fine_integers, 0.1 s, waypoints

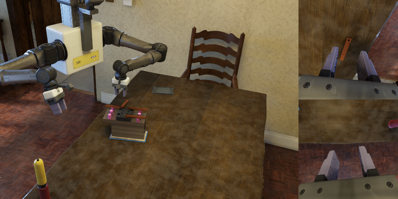R 445 -459 262, 41 0 -91, 49 -84 22, 44. L 363 30 119, 0 0 -100, -91 -42 0, 40. Base. Camera 1515 -1132 1046, -54 67 -51, 77 64 4
44483,-45936,26194,28460,8295,6095,4363,36316,3019,11908,26484,-16875,52,4036,0,0,0

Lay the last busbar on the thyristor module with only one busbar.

44504,-45860,26206,28454,8291,6095,4363,35183,4066,8725,25467,-18336,-82,4036,15,9,1
